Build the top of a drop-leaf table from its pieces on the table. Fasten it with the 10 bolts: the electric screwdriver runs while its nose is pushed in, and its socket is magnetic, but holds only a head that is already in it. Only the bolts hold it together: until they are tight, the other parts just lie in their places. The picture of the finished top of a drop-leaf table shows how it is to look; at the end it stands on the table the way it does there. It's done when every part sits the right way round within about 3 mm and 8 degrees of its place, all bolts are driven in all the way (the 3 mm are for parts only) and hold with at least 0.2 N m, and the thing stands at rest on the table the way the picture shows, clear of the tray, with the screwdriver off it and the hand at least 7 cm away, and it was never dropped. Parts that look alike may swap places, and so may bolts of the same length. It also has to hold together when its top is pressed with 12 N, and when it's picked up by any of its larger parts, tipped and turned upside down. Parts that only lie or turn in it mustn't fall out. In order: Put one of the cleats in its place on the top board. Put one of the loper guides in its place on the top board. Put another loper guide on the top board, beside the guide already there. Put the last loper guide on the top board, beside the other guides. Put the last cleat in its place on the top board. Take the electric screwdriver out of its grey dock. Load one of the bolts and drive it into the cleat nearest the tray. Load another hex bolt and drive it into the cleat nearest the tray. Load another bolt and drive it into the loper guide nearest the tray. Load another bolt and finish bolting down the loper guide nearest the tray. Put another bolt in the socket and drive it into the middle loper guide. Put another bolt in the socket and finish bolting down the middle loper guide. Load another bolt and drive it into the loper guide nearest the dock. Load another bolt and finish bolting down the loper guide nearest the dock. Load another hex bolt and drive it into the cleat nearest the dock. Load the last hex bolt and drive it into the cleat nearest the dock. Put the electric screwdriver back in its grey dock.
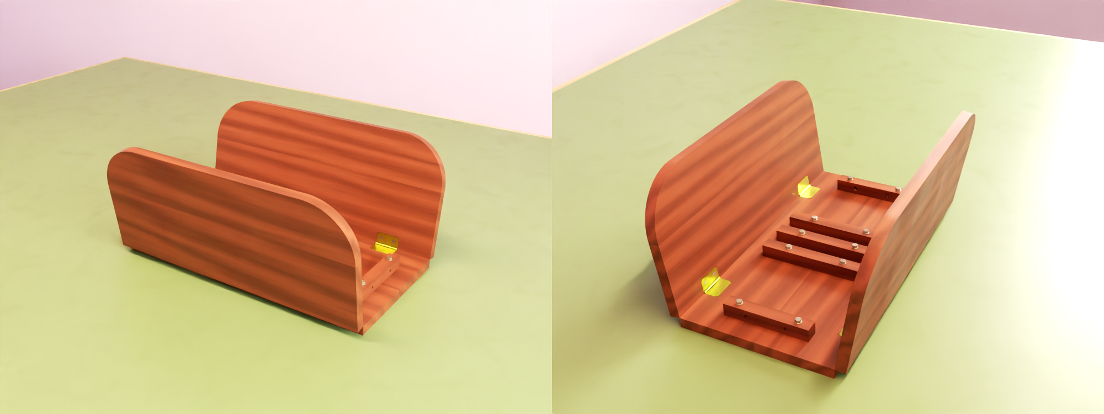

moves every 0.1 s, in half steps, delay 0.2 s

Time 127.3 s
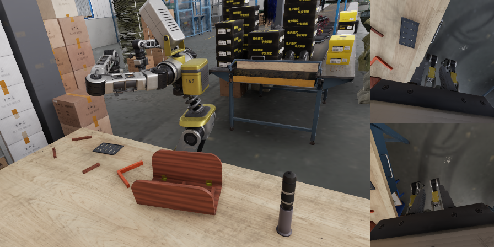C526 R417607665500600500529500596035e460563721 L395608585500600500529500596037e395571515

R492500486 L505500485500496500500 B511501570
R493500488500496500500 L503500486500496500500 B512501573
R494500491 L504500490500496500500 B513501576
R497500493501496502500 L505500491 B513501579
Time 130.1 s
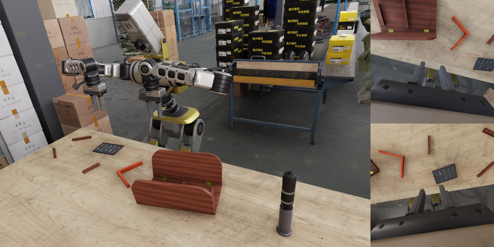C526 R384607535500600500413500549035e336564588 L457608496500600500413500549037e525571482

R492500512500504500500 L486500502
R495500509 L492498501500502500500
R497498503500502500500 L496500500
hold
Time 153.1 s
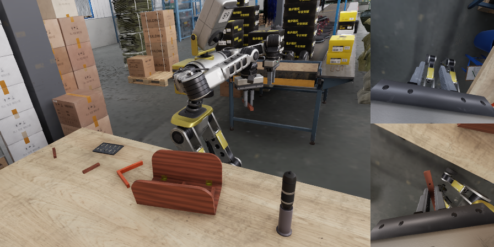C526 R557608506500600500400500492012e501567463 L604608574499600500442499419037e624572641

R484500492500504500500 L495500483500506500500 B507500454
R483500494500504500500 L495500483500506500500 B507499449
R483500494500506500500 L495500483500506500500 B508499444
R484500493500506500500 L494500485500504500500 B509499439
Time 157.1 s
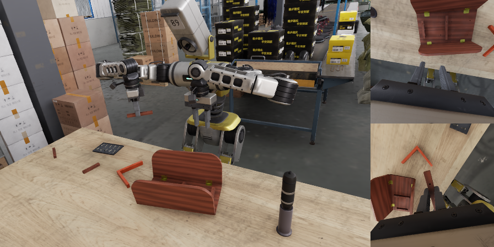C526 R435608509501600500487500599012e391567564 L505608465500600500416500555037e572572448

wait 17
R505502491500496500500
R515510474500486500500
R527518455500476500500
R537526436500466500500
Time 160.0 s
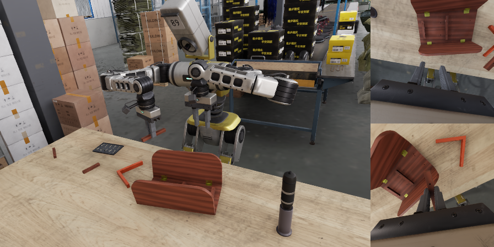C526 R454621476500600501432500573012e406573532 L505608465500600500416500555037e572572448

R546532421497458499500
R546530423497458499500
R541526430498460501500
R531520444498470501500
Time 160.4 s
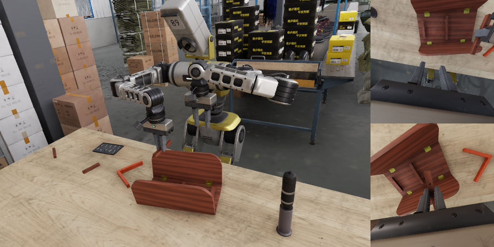C526 R465628459500600501412500547012e420577518 L505608465500600500416500555037e572572448

R519514462498480501500
hold
hold
hold
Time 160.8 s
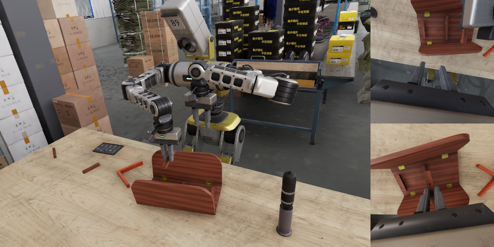C526 R471632448500600500404500529012e434579511 L505608465500600500416500555037e572572448

hold
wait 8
R502500499
hold
hold
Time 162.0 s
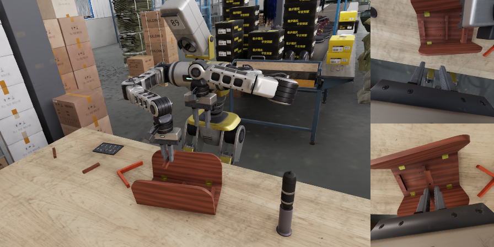C526 R470632448500600500404500529012e434579510 L505608465500600500416500555037e572572448

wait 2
R500506500
R497526499
R497548499
R499568498
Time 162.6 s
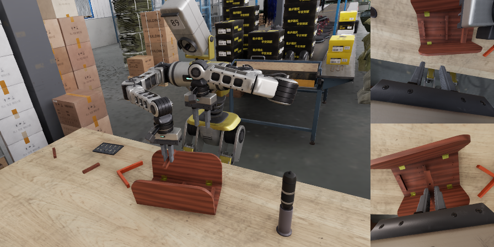C526 R471633448500600500404500529012e434579510 L505608465500600500416500555037e572572448

R500580500500498500500
R500586500
R498584501
R498576501
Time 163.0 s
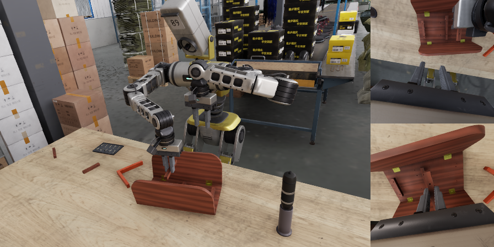C526 R470646448500600500404500528012e435586510 L505608465500600500416500555037e572572448

R500568500
R500554500
R500538500
R500520500
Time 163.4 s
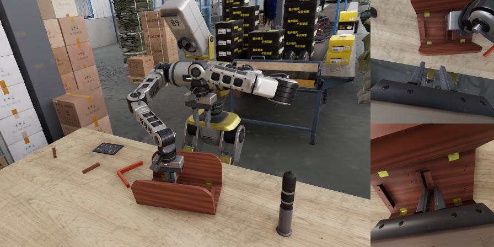C526 R470664448500600500404500528012e437595511 L505608465500600500416500555037e572572448

hold
hold
hold
hold
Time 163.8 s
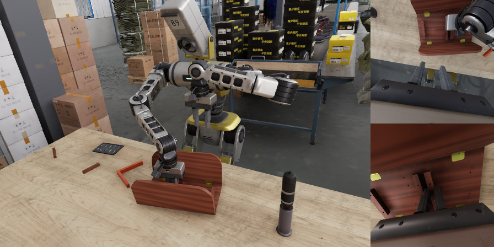C526 R470669448500600500404500528012e439598511 L505608465500600500416500555037e572572448

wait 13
R500504500
R499510503
R499512503
hold
hold
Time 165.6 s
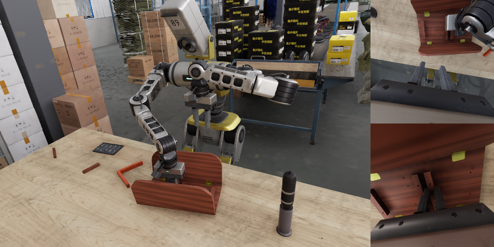C526 R470670448500600500404500528012e439598511 L505608465500600500416500555037e572572448

hold
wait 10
R500504500
R500510500
R501512502
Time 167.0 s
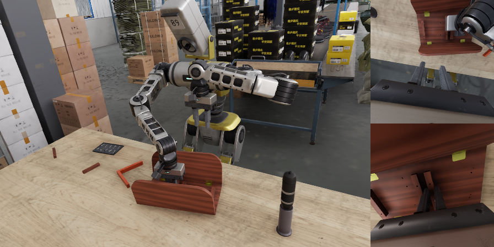C526 R470671448500600500404500528012e439599511 L505608465500600500416500555037e572572448

R500508500
hold
hold
hold
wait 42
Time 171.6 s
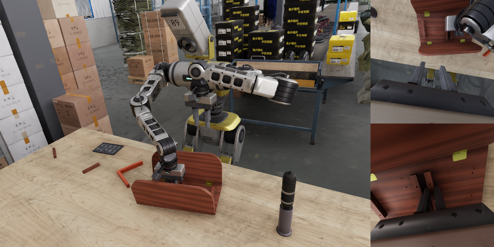C526 R470672448500600500404500528012e439599511 L505608465500600500416500555037e572572448

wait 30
R500506500500500500515
R500504500500500500507
R500502500
hold
R500498500
hold
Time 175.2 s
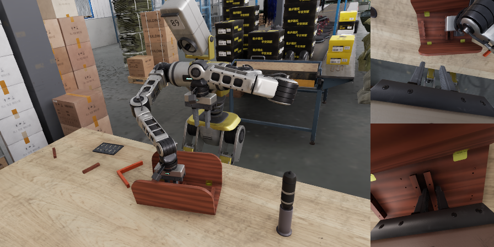C526 R470672448500600500404500528019e439599511 L505608465500600500416500555037e572572448

R500496500
R500482500
R500462500500500500505
R500438500
R500418500502500499510
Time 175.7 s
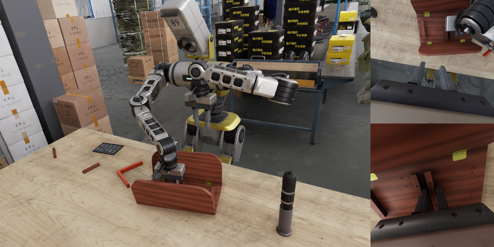C526 R470670448500600500404500528019e438598511 L505608465500600500416500555037e572572448

R499406503
R500400504500500500505
R492400512500502500500
R485410526500504500500
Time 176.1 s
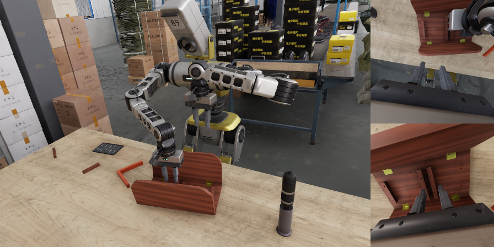C526 R470651449500600500404500528036e434586511 L505608465500600500416500555037e572572448

R471432551502506499500
R458450571502508499500
R452460580502510499500
R453462582500510500500
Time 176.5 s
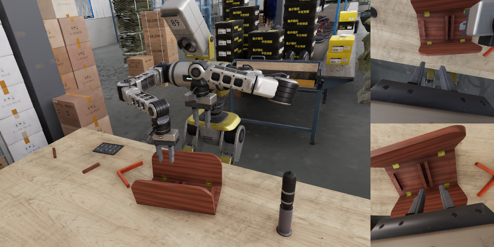C526 R467634455500600500405500530036e426579514 L505608465500600500416500555037e572572448

R454464583502510499500
R454462583502510499500
R452462584502510499500
R452462584502510499500
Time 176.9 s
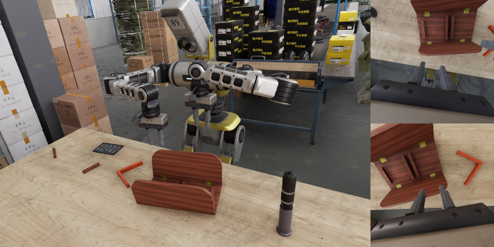C526 R456625472500600499407500537036e409575527 L505608465500600500416500555037e572572448

R451462582502510499500e454478577
R453462582503510501500
R455462581503510501500
R457466576502510499500
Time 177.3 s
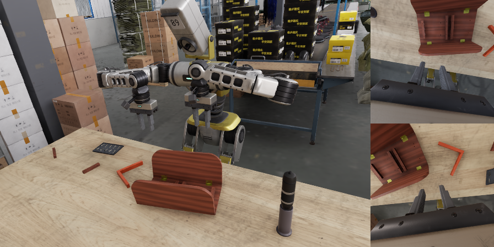C526 R446616491500600499410501544036e397571544 L505608465500600500416500555037e573572448

R465472562502508499500
R475480545502506499500
R487490522
hold
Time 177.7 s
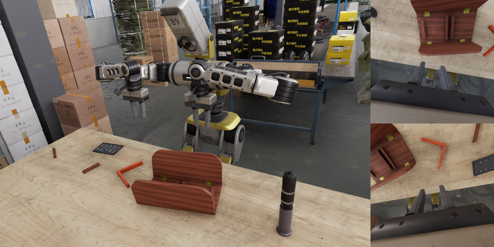C526 R437609507500600499414500550036e391569561 L505608465500600500416500555037e573572448

hold
hold
hold
R498500501 B500500497
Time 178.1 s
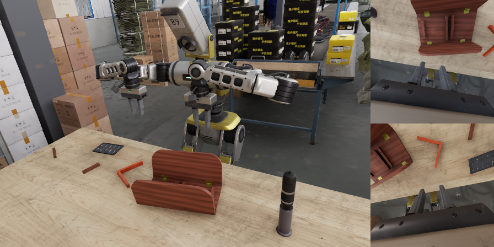C526 R435607510500600500414500551036e390569564 L505608465500600500416500555037e573572448

R497500503500502500500 L496500500500502500500 B499500492
R493500509500504500500 L488500503500504500500 B497500485
R491500515500504500500 L484500504500504500500 B496500478
R490500519500506500500 L482500503500506500500 B495500471
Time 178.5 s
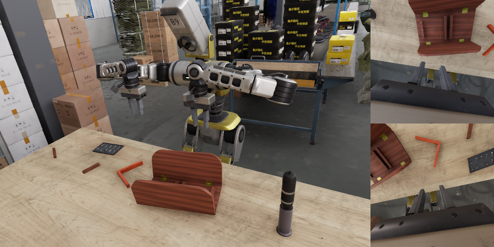C526 R434608512500600500416500554036e390569566 L503608465500600500418500557037e571572447

R490500519500506500500 L480500504500506500500 B495500465
R490500517500506500500 L481500506500506500500 B494500459
R492500516500506500500 L481500506500506500500 B492501453
R494500517500506500500 L483500505500506500500 B491501447
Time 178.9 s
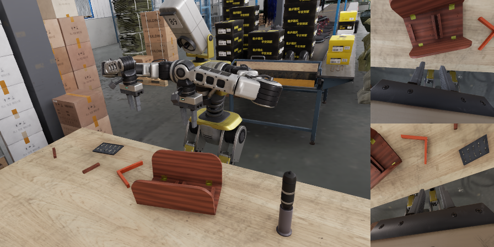C526 R429608525500600500424500565036e392569582 L491608470500600500426500568037e558572444

R497498519500506500500 L483500507 B491500442
R494500517 L483500507500504500500 B490500437
R495500515500504500500 L486500508500506500500 B489501433
R499500513500504500500 L490500508 B489501429
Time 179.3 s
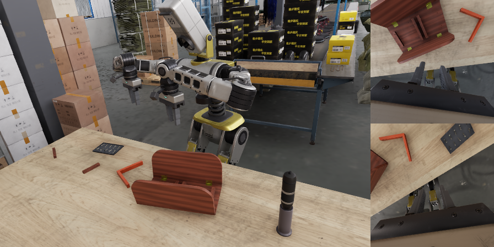C526 R426607547500600500439500579036e400570609 L475608480500600501442500581037e537571442

R501500513500504500500 L490500506498504501500 B489501425
R498500512500504500500 L490500506 B488501422
R500500511 L492500507500502500500 B487501421
R503500507500502500500 L497500508501502502500 B487501419
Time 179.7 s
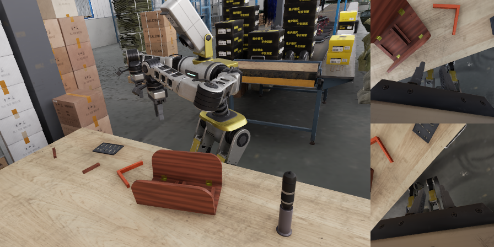C526 R429608574500600500461500592036e417570640 L459608497500600500465500594037e511571446

R502500506 L498500505 B487501417
R500500506500502500500 L497500503500502500500 B487501417
B487501417
B487501417
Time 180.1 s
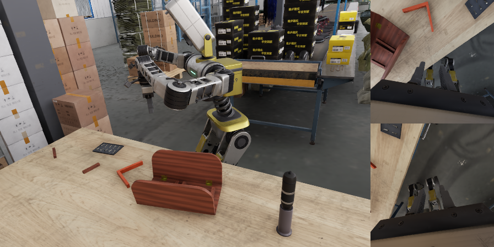C526 R439608602500600500486501599036e445571668 L448608519500600500490500600037e485571456

L500500500 B487501418
R499500498 L500500500 B487501420
R498500496 L501500497 B488501423
R498500494500498500500 L501500493500498500500 B488501425
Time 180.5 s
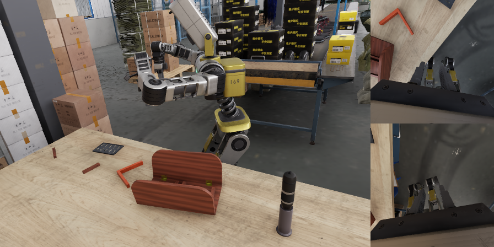C526 R456608624500600499512501599036e479571687 L444608542500600500516500599037e463571472

R495500493 L501500491 B489500428
R493500494502496499500 L503500490500498500500 B489500432
R493500492 L502500488500496500500 B490501437
R491500489500496500500 L501500487 B491501441
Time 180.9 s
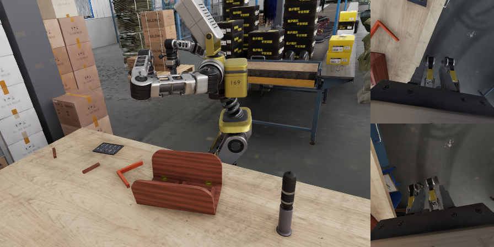C526 R474607640500600500533501594036e511571696 L445608562500600500537500593037e448571490

R489500489500496500500 L500500485502496499500 B492500446
R488500492500496500500 L498500486500496500500 B492500452
R487500490500496500500 L498500486500494500500 B493500458
R485500489500494500500 L499500481500494500500 B494500464
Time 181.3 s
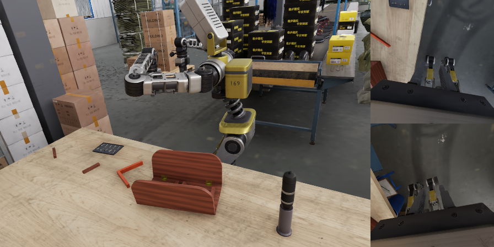C526 R489608647500600500546500589036e535570697 L448608574500600500550500586037e439571504

R485500489500494500500 L499500481500496500500 B495500470
R485500491500496500500 L497500482500494500500 B496500477
R483500490500494500500 L496500480500494500500 B498500483
R482500488500494500500 L496500480500494500500 B499500490
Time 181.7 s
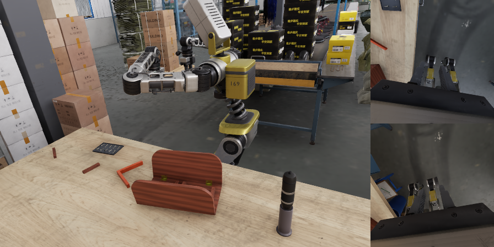C526 R496608649500600500552500585036e548570696 L451608580500600500556500583037e436572511

R482500488500494500500 L496500480500494500500 B501500497
R485500489500494500500 L499500481500494500500 B508500500
R488500492 L498500486 B521500500
R491502499500498500500e495492498 L496502495 B534500500
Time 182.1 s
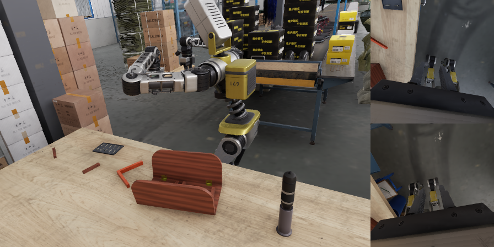C526 R495607648500600500550500586036e548570694 L451608577500600500554500584037e435572510

B545500500
L500502500 B553500500
R498500501 B559500499
L498500501500498500500 B562500499
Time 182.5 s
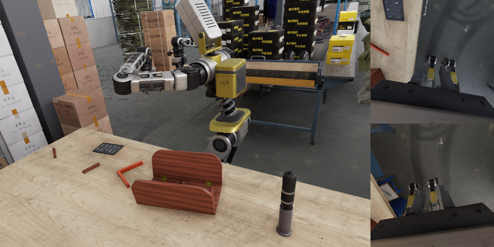C526 R480607655500600500549500587036e535569701 L437608584500600500553500585037e424572515

B562500500
B559500500
B553500500
B544500500
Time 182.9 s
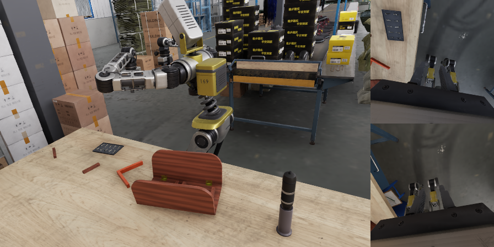C526 R456608670500600500549500587036e512569714 L414608598500600500552500585037e401572529

B533500500
B522500500
hold
hold
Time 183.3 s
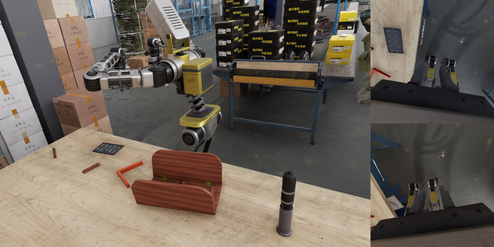C526 R440608679500600500549500587036e495569725 L398608607500600500552500585037e384572539

hold
hold
hold
hold
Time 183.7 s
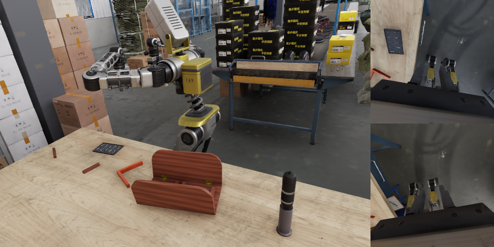C526 R440607679500600500549500587036e493569726 L398608608500600500552500585037e382572540

hold
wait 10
B500500502
R497500497 L500500496 B501500507
R491500495500498500500 L498500490500498500500 B502500513
